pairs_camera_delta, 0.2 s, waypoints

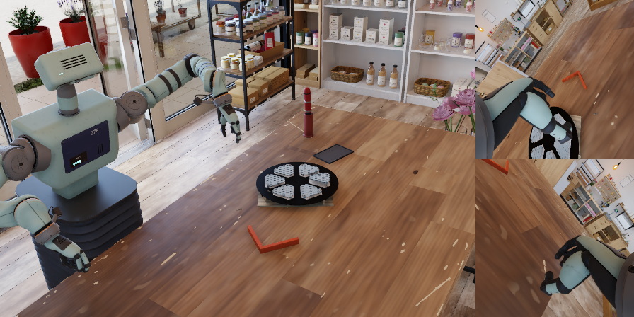R -428 299 1299, 8 87 48, 89 16 -43, 18, tips 14 18 91, 14 60 92, 5 36 62. L -22 -70 1666, 4 88 47, -62 -35 70, 39, tips 13 -4 100, 13 -74 100, 5 -37 62. Base. Camera 1007, -7 -87 -48

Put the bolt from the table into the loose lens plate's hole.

R: position x=+0 y=+0 z=+0 grip=+1 thumb thumb_x=+0 thumb_y=+0 thumb_z=+0 index index_x=+0 index_y=+0 index_z=+0 middle middle_x=+0 middle_y=+0 middle_z=+0 | L: position x=+9 y=+43 z=+13 rotation rx=-0.6 ry=+4.2 rz=+6.0 grip=-13 thumb thumb_x=+0 thumb_y=-11 thumb_z=-9 index index_x=+0 index_y=+9 index_z=-8 middle middle_x=+0 middle_y=+0 middle_z=+0 | base forward=+0 left=+0 turn_left=+0.0
